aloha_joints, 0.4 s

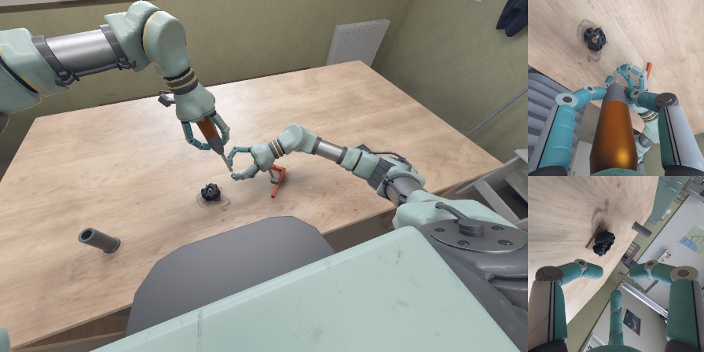R joints 42 41 -55 96 -81 60 95, 474 -45 852, 0 93 -37, 0 37 93, 41, tips 0 -28 133, 24 14 133, -24 14 133. L joints 102 15 -94 88 -99 97 32, 486 -21 997, -9 -18 -98, 98 -19 -6, 29, tips 0 22 146, 20 -13 145, -19 -10 145. Torso joints 331. Base. Camera 95 -25 1354, 54 -19 -82, -33 -94 0
[1.784, 0.257, -1.647, 1.542, -1.735, 1.685, 0.560, 0.20, 0.000, 0.022, 0.146, 0.020, -0.013, 0.145, -0.019, -0.010, 0.145, 0.729, 0.711, -0.960, 1.672, -1.411, 1.047, 1.662, 0.29, 0.000, -0.028, 0.133, 0.024, 0.014, 0.133, -0.024, 0.014, 0.133, 0.331, 0.000, 0.000, 0.000]

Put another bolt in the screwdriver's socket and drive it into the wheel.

[1.799, 0.285, -1.674, 1.608, -1.766, 1.689, 0.592, 0.10, 0.000, -0.003, 0.133, -0.009, 0.008, 0.123, 0.008, 0.005, 0.128, 0.725, 0.727, -0.952, 1.665, -1.394, 1.063, 1.634, 0.29, 0.000, -0.028, 0.133, 0.024, 0.014, 0.132, -0.024, 0.014, 0.133, 0.331, 0.000, 0.000, 0.000]
